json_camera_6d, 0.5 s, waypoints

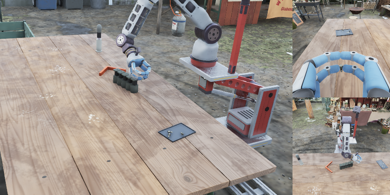R -12 -104 1705, 42 80 -42, -84 18 -50, 0, tips 18 -7 130, 18 5 129, -18 10 131, -18 -12 131. Base. Camera 1544, 7 -90 -44
{"arm": {"position": [-0.012, -0.104, 1.705], "rotation": [0.331, -0.569, -0.753, -0.845, 0.177, -0.505], "gripper": 0.000, "thumb": [0.018, -0.007, 0.130], "index": [0.018, 0.005, 0.129], "middle": [-0.018, 0.010, 0.131], "ring": [-0.018, -0.012, 0.131]}, "base": [0.000, 0.000, 0.000]}

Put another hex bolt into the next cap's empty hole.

{"arm": {"position": [-0.060, -0.142, 1.773], "rotation": [0.180, -0.735, -0.654, -0.925, 0.101, -0.367], "gripper": 0.000, "thumb": [0.018, -0.005, 0.129], "index": [0.018, 0.000, 0.127], "middle": [-0.018, 0.003, 0.127], "ring": [-0.018, -0.005, 0.127]}, "base": [0.000, 0.000, 0.000]}
